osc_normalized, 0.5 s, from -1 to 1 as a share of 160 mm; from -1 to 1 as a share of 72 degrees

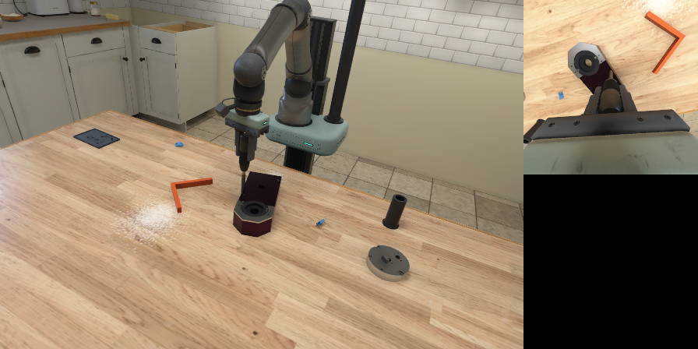R 638 90 184, 1 1 -100, -18 -98 -1, 30. Base. Camera 1333 464 617, -77 -35 -53, -46 88 8

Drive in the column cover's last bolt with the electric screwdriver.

[-0.021, -0.012, -0.001, 0.000, 0.000, 0.000, 1.00, 0.000, 0.000, 0.000]
